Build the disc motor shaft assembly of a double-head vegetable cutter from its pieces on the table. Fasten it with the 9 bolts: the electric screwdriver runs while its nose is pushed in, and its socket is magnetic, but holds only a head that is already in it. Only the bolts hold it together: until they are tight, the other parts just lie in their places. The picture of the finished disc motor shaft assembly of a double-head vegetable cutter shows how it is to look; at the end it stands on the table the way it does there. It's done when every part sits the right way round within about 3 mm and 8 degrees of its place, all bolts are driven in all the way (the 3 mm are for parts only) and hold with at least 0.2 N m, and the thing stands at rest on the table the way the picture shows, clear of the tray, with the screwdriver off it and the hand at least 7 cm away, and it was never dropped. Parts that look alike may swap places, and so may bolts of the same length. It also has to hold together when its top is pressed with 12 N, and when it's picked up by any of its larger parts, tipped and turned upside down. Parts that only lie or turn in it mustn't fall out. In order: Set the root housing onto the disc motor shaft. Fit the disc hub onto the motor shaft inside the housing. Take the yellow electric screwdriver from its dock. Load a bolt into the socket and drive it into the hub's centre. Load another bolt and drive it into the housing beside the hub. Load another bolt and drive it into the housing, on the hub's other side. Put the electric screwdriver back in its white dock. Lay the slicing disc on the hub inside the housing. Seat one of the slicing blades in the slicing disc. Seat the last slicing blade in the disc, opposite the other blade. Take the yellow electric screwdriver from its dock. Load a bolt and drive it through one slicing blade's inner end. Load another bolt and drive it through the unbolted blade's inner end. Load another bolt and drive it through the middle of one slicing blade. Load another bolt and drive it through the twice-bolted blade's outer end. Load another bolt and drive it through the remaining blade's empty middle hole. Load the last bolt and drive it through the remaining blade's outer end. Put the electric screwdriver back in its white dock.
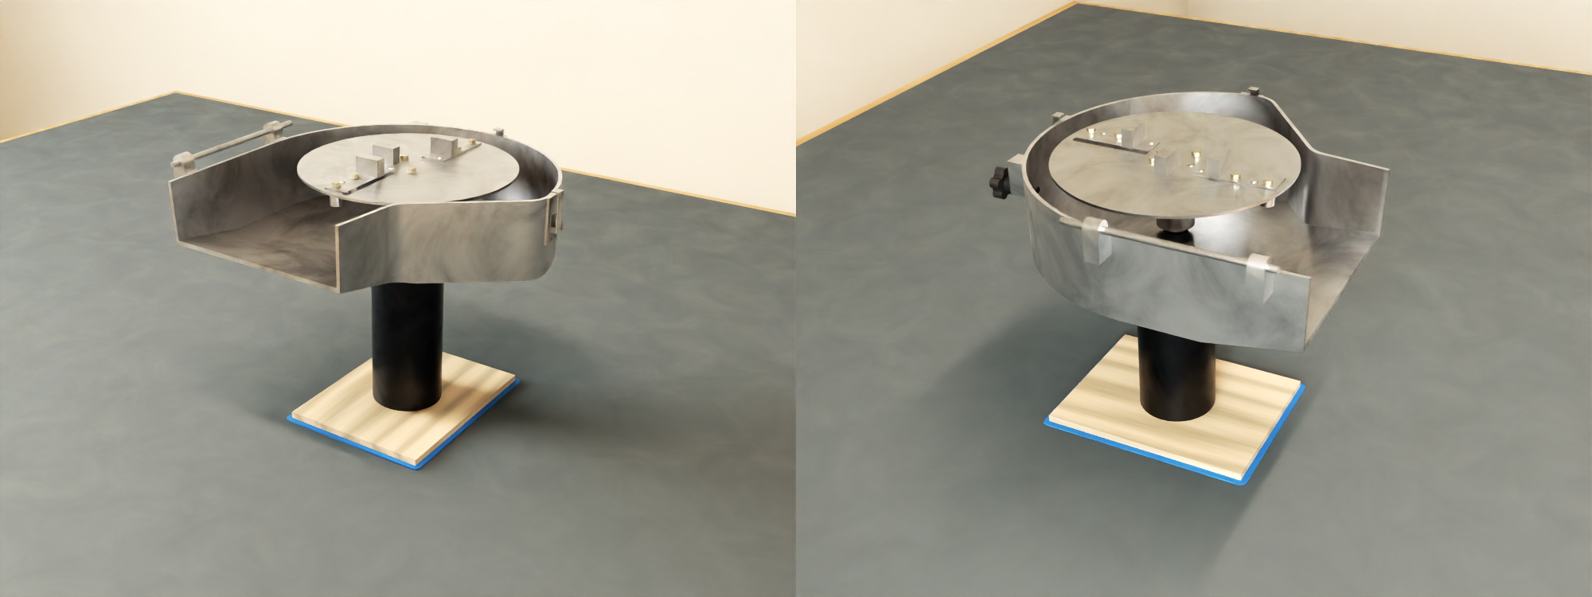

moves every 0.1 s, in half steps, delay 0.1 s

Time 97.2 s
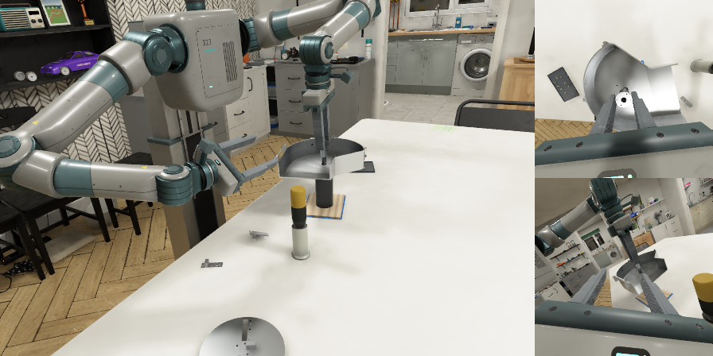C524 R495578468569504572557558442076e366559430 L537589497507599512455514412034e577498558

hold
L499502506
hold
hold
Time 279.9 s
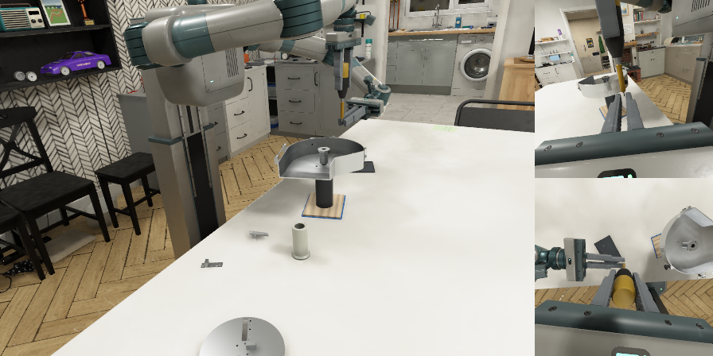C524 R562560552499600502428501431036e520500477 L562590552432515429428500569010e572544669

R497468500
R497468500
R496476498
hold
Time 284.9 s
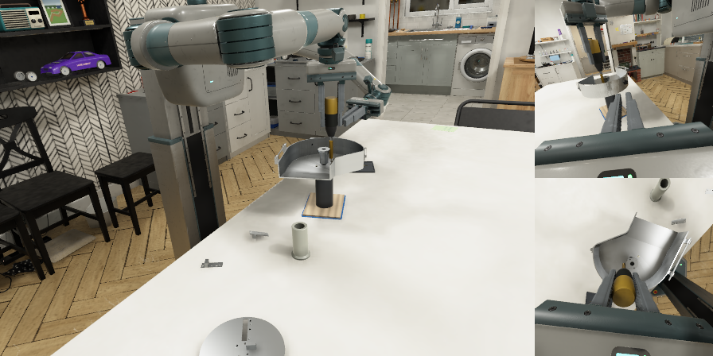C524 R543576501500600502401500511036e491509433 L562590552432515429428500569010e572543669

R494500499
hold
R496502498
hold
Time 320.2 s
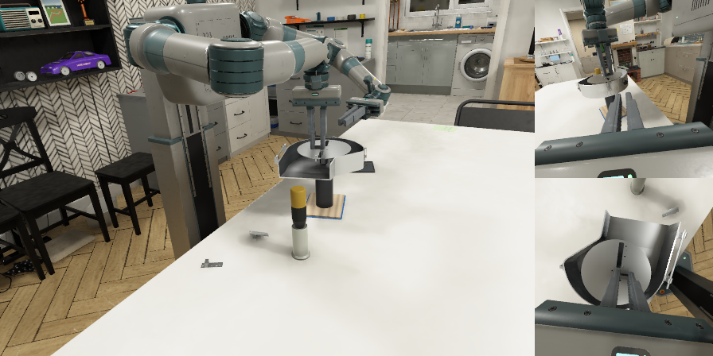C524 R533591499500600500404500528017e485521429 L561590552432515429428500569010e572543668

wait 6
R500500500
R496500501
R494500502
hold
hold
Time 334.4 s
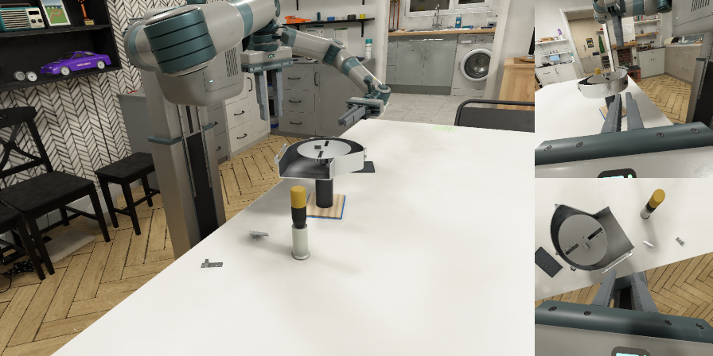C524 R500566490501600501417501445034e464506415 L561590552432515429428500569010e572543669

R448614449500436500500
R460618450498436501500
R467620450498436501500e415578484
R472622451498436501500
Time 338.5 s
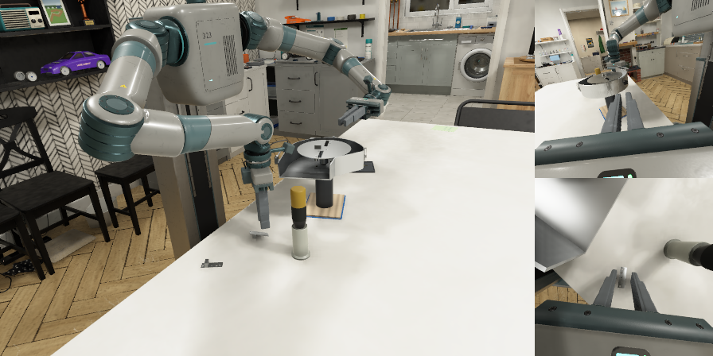C524 R490631462500600500518500402032e428540409 L561590552432515429428500569010e572543668

R491548502
R496534501
R497520500
R497510500
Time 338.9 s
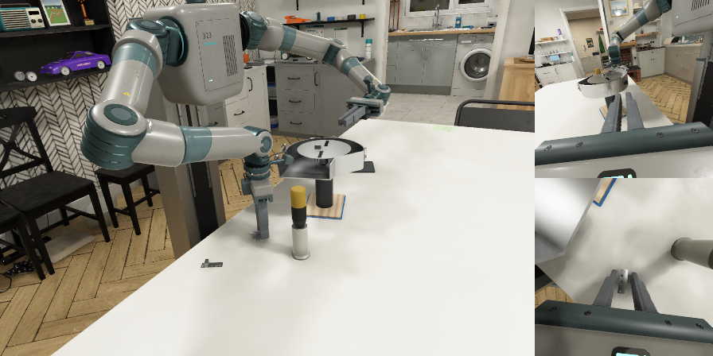C524 R489638463500600500519500402032e428544411 L561590552432515429428500569010e572543668

hold
hold
R498500501502500499483
hold
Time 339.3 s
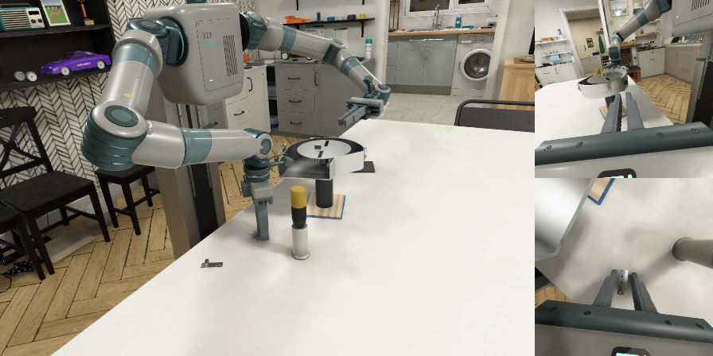C524 R489639462500600500519500402032e428545411 L561590552432515429428500569010e572543668

hold
hold
hold
hold
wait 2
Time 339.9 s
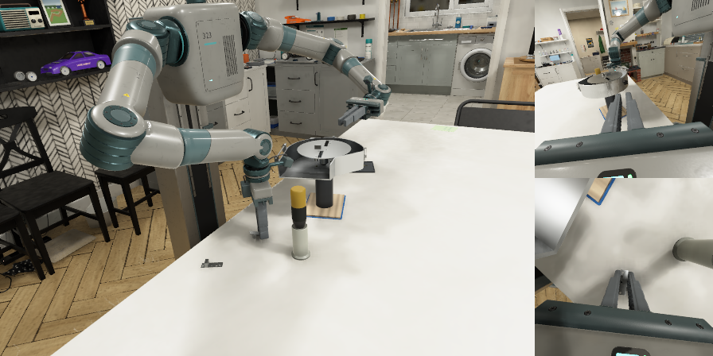C524 R489639463500600501519501402016e427545411 L561590552432515429428500569010e572543668

hold
hold
hold
hold
hold
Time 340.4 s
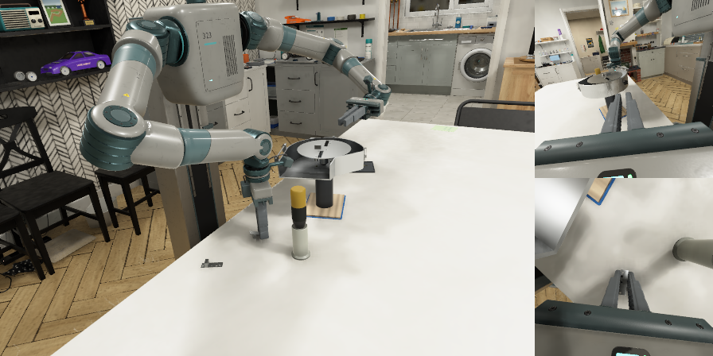C524 R489639463500600501519501402016e427545411 L561590552432515429428500569010e572543668

hold
hold
hold
hold
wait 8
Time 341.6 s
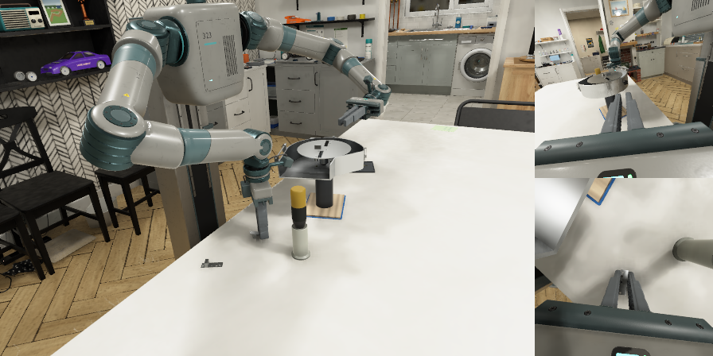C524 R489639463500600501519501402016e427545411 L561590552432515429428500569010e572543668

hold
hold
hold
hold
hold
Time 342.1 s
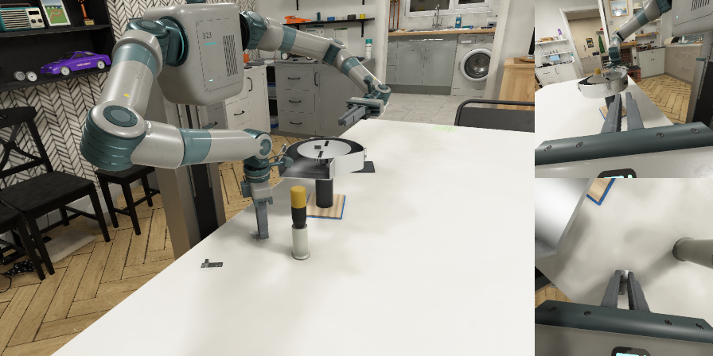C524 R489639463500600501519501402016e427545411 L561590552432515429428500569010e572543668

hold
hold
hold
hold
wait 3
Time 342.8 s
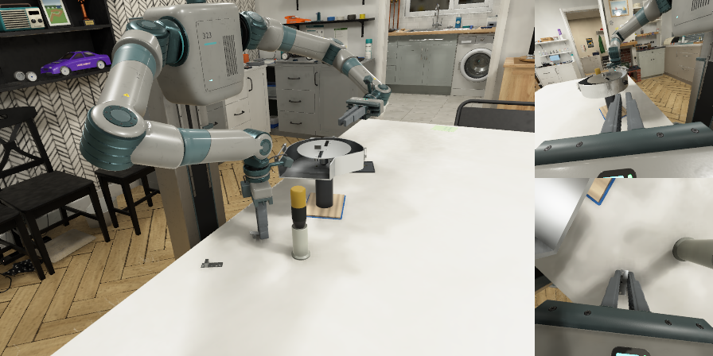C524 R489639463500600501519501402016e427545411 L561590552432515429428500569010e572543668

hold
hold
hold
hold
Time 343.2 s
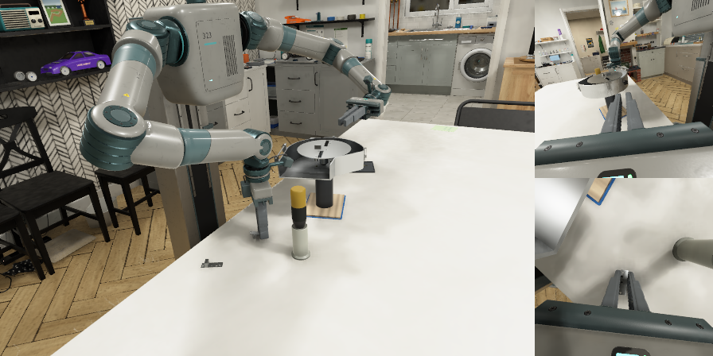C524 R489639463500600501519501402016e427545411 L561590552432515429428500569010e572543668

hold
hold
hold
hold
hold
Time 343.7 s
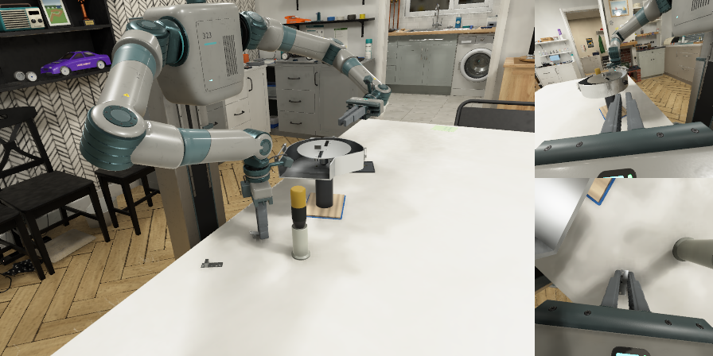C524 R489639463500600501519501402016e427545411 L561590552432515429428500569010e572543668

hold
hold
hold
hold
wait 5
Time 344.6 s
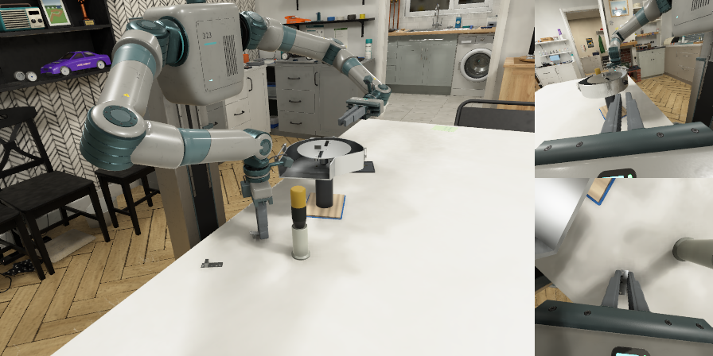C524 R489639463500600501519501402016e427545411 L561590552432515429428500569010e572543668

hold
hold
hold
hold
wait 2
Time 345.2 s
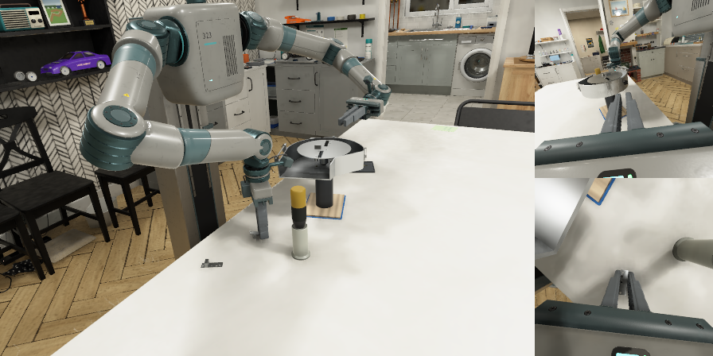C524 R489639463500600501519501402016e427545411 L561590552432515429428500569010e572543668

hold
hold
hold
hold
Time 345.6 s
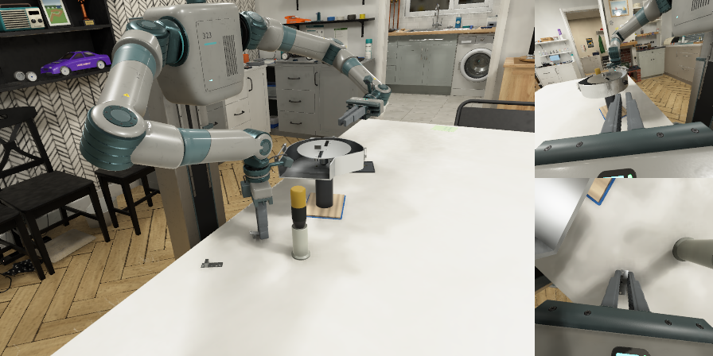C524 R489639463500600501519501402016e427545411 L561590552432515429428500569010e572543668

hold
hold
hold
hold
hold
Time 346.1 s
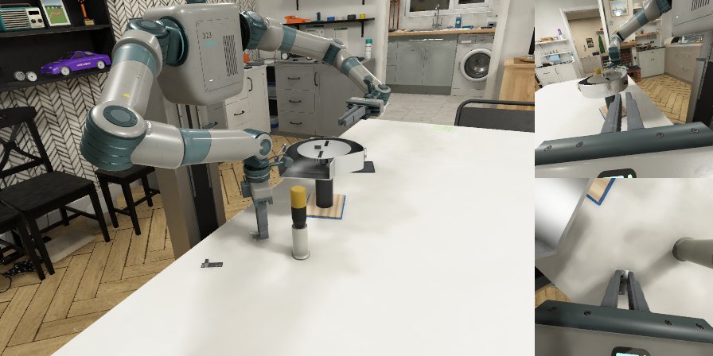C524 R489639463500600501519501402016e427545411 L561590552432515429428500569010e572543668

hold
hold
hold
hold
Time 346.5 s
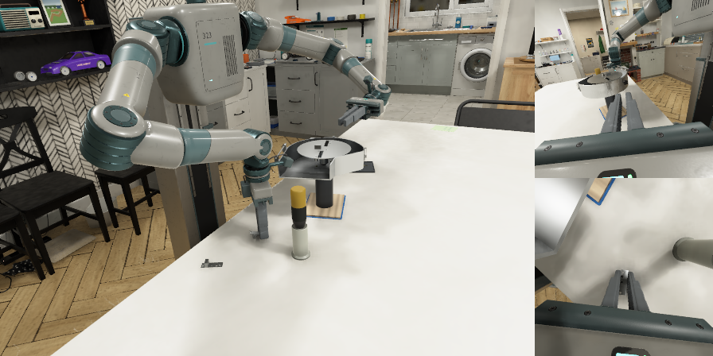C524 R489639463500600501519501402015e427545411 L561590552432515429428500569010e572543668

hold
hold
hold
hold
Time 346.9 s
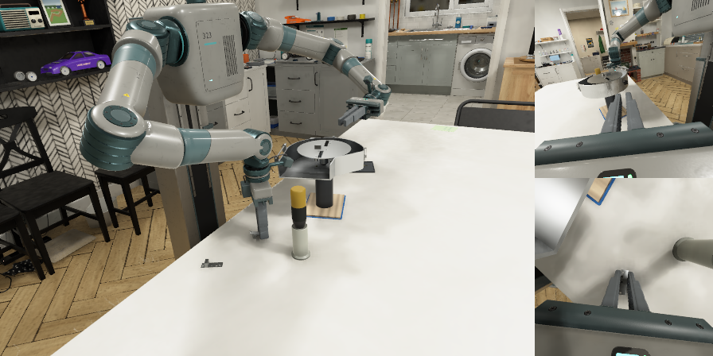C524 R489639463500600501519501402015e427545411 L561590552432515429428500569010e572543668

hold
hold
hold
hold
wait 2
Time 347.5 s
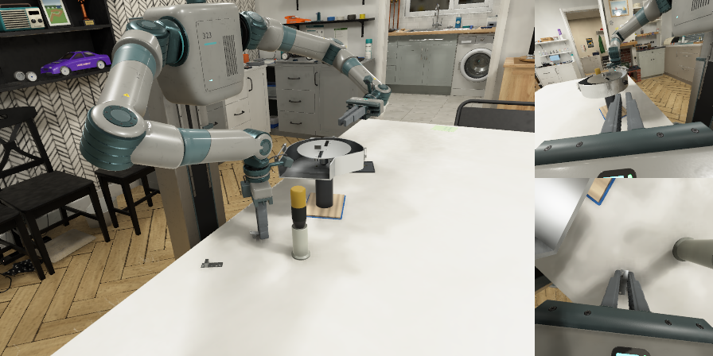C524 R489639463500600501519501402016e427545411 L561590552432515429428500569010e572543668

hold
hold
hold
hold
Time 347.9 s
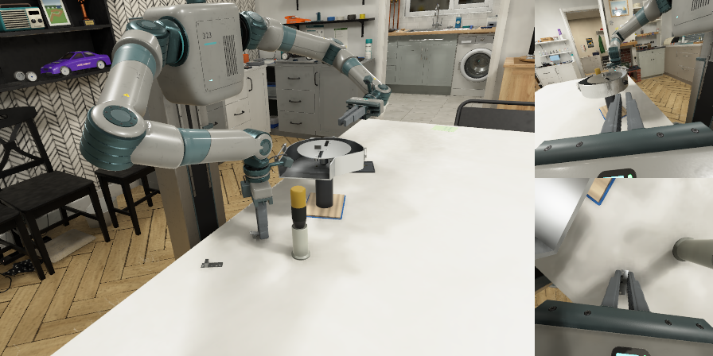C524 R489639463500600501519501402015e427545411 L561590552432515429428500569010e572543668

R497496500
R497484500
R500472500
R501458502504508499500
R502452503510518497500
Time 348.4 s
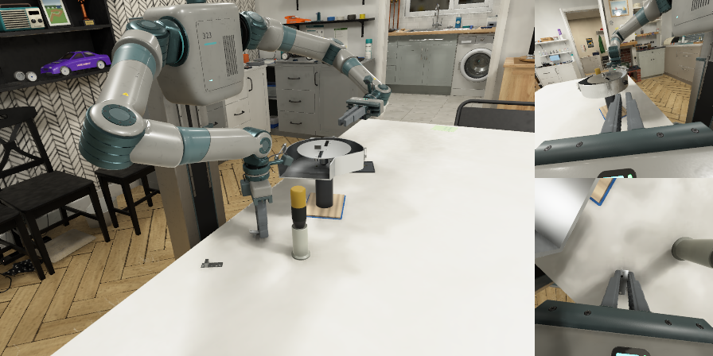C524 R489638462500600501519501402016e427544410 L561590552432515429428500569010e572543668

R501450504520534497500
R504452505528546497500
R505454506533554497500
R497502500497496500500
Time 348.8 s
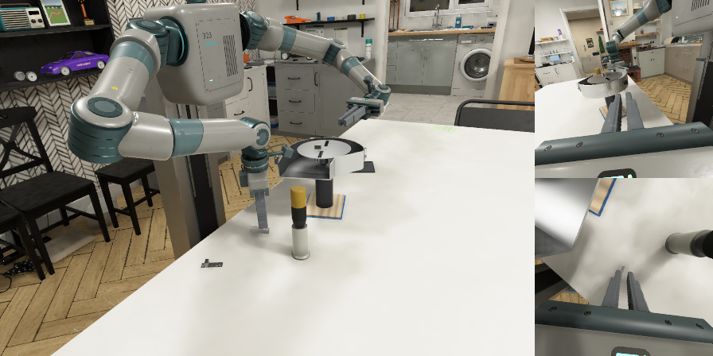C524 R490630463502600509504509401015e422540409 L561590552432515429428500569010e572543668

hold
hold
hold
hold
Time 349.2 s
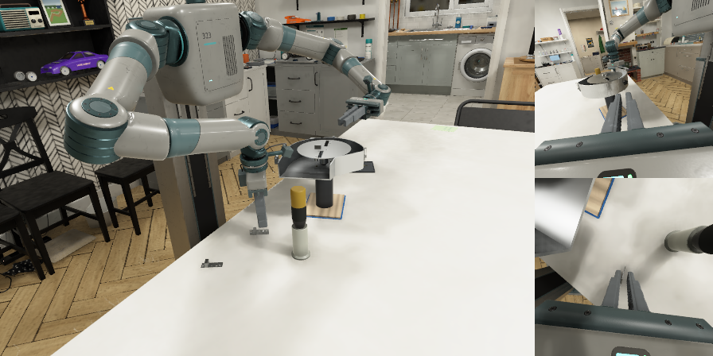C524 R490630463502600509504509401015e422541409 L561590552432515429428500569010e572543668

R496498501500500500500
hold
R498498501
hold
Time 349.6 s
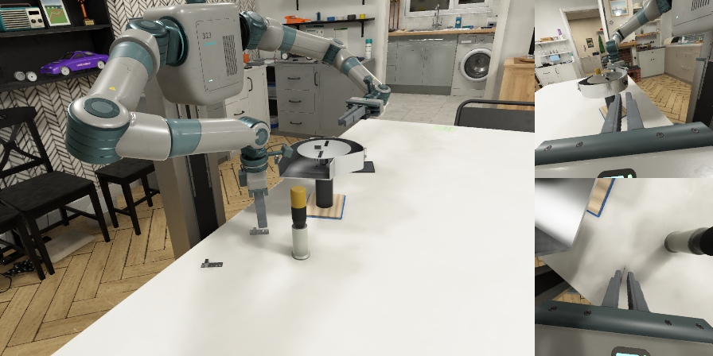C524 R490630463502600509505508400015e422541409 L561590552432515429428500569010e572543668

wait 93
R498500501500500500517
R495508496504506502500
R488520491511512504500
R486528488512514506500
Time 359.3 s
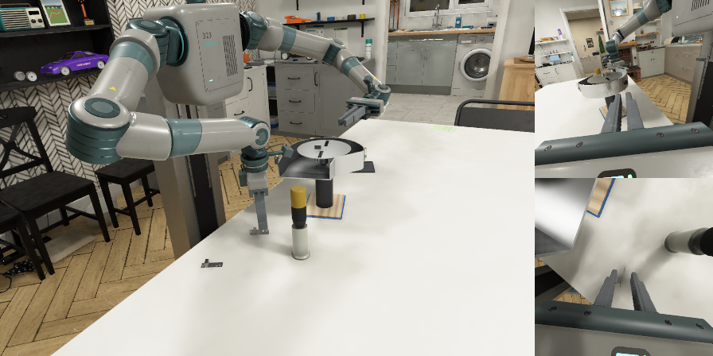C524 R490630463502600509505509400031e422541409 L561590552432515429428500569010e572543668

R489530489
R494524492
R498516491
R498510491
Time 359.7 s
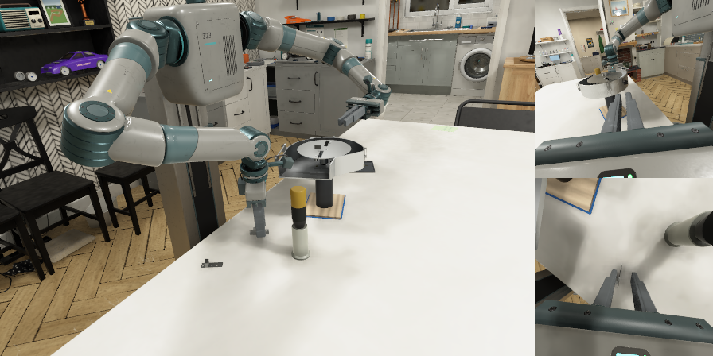C524 R488635461500599514498514401032e419542410 L561590552432515429428500569010e572543668

R499504488
R497500487
R497498487
R497496487
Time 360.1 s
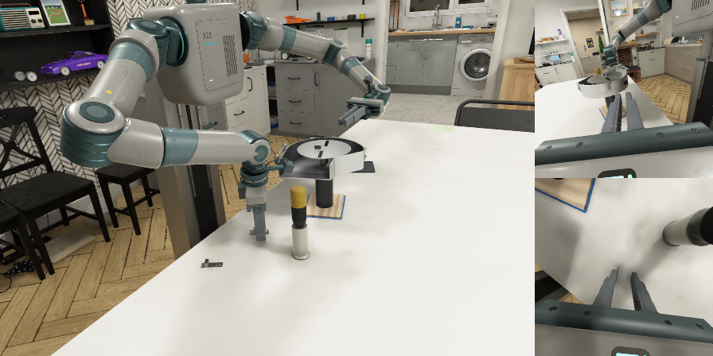C524 R488637459500599514498514401032e419542410 L561590552432515429428500569010e572543668

R499494488
R497484490
R495470494
R486458495
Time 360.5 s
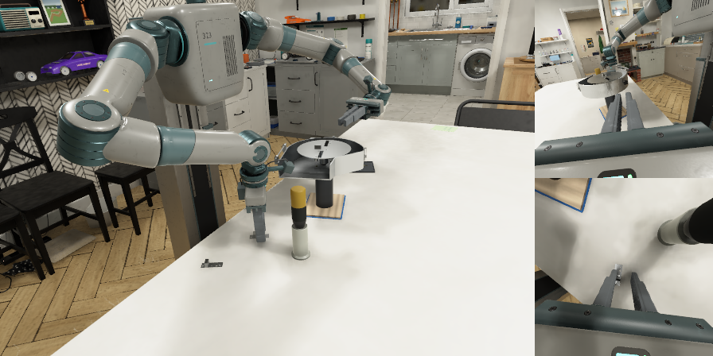C524 R488636457500599514498514401032e418541409 L561590552432515429428500569010e572543668

R476452498
R474460499
hold
hold
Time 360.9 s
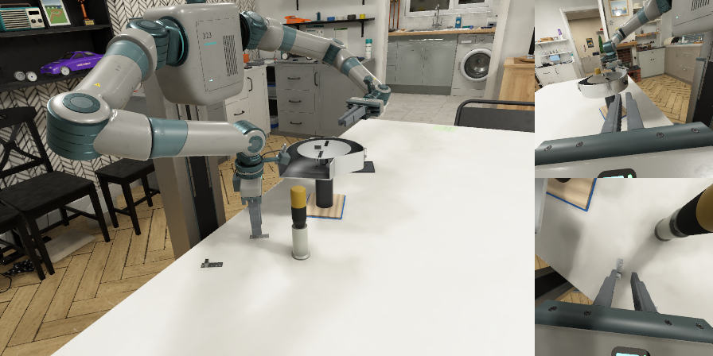C524 R485629457500599514498514401032e414537409 L561590552432515429428500569010e572543668

hold
hold
hold
hold
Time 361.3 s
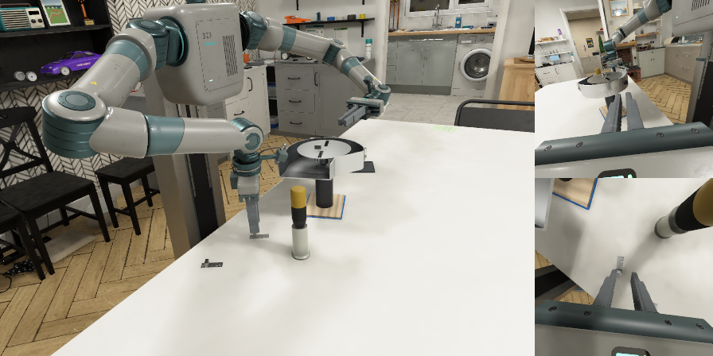C524 R485628457500599514498514401032e413537408 L561590552432515429428500569010e572543668

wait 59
R497498500500502500500
R497498500500512500500
R498498501500524503500
R497500502498540504500e504500499
R498500504498554507500
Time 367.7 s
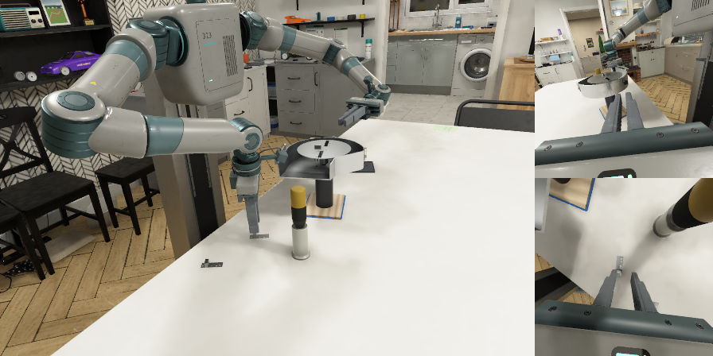C524 R485628457500599514493514401032e412537409 L561590552432515429428500569010e572543668

R498500504496564508500
R498498504497568510500
R496498505499568508500
R496498505498568507500
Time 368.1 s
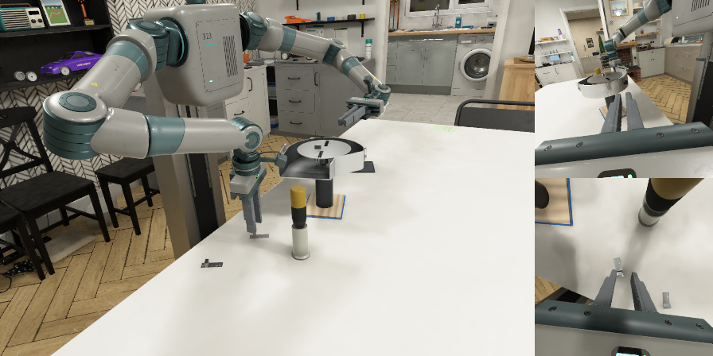C524 R484628457500599512461511409032e413538409 L561590552432515429428500569010e572543669

R496500505498568507500
R496500505496568508500
R498500504498568507500
R498500504498568507500
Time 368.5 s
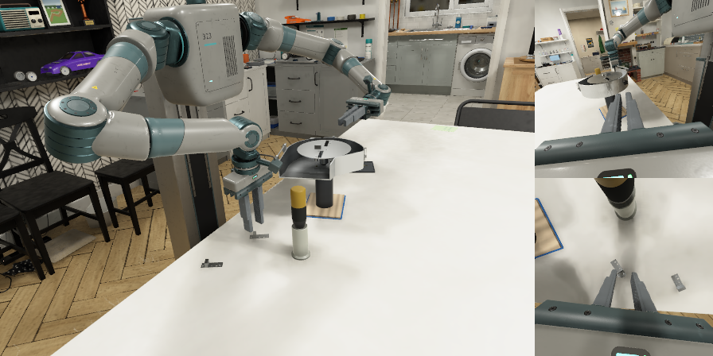C524 R484628458500599511429508430032e413540409 L561590552432515429428500569010e572543669

R498500504496568505500
R498498504496568505500
R496498505496568505500e504506502
R496498505496568505500
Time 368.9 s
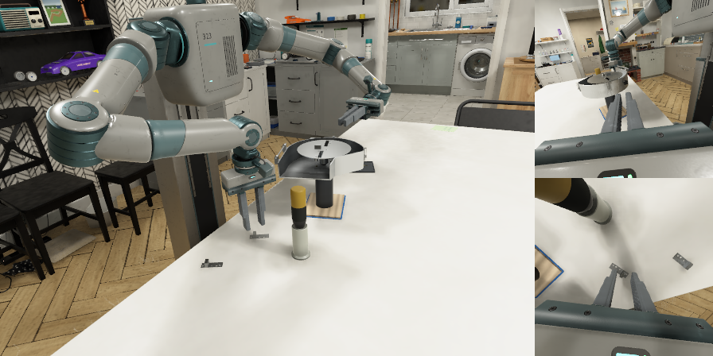C524 R484628458500600509408504462032e413542410 L561590552432515429428500569010e572543669

R497498502496570505500
R498500504496570505500
R498500504498570504500
R496500505498568504500
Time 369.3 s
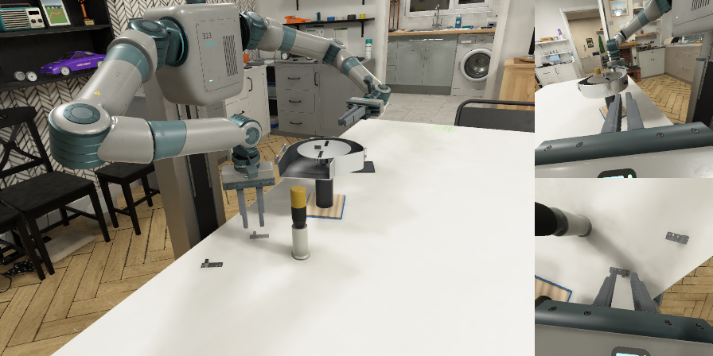C524 R484628459500600507400500500032e413543410 L561590552432515429428500569010e572543668

R496498505498568504500
R496498505498568504500
R496500505497568502500
R498500504497568502500
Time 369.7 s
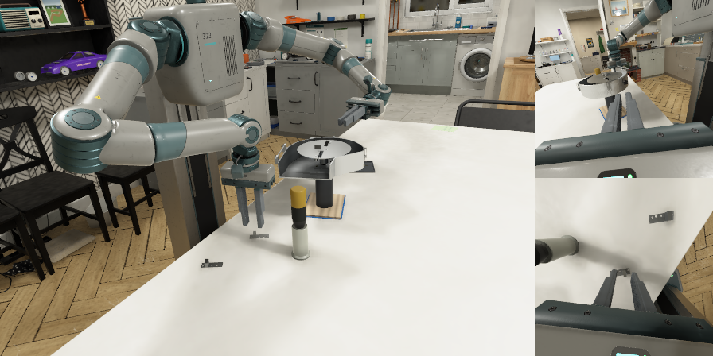C524 R484628460500600506407498538032e413545411 L561590552432515429428500569010e572543668

R496500505497568502500e505510504
R498498504497570502500
R498498504497570502500
R498498504497570502500
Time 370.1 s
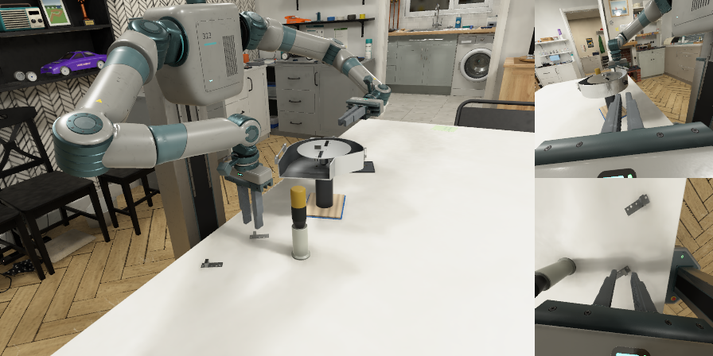C524 R484628460500600504429497570032e413547411 L561590552432515429428500569010e572543668

R496498505497568502500
R496498505497568502500
R498498504496568501500
R496500505496568501500
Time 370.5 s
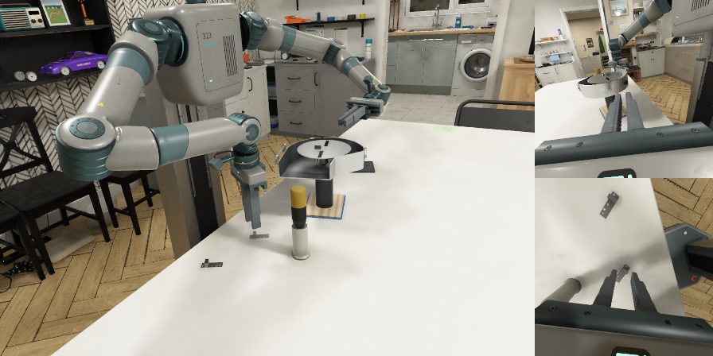C524 R483628461500600502461498592032e413550412 L561590552432515429428500569010e572543668

R498500504497560500500
R497500502497548500500
R497500502500532500500
R498498501
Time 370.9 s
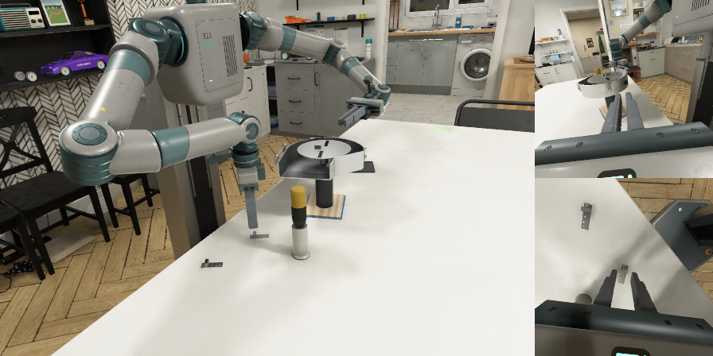C524 R483628461500600500495500600032e413553413 L561590552432515429428500569010e572543668

R498498501500506500500
hold
hold
hold
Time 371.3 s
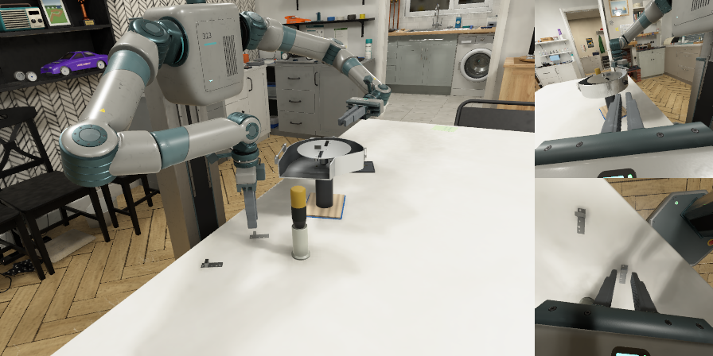C524 R483628461500600500502500600032e413553414 L561590552432515429428500569010e572543668

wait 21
R497504500
R498526501
R500548503e506518508
R500554503
R500546503
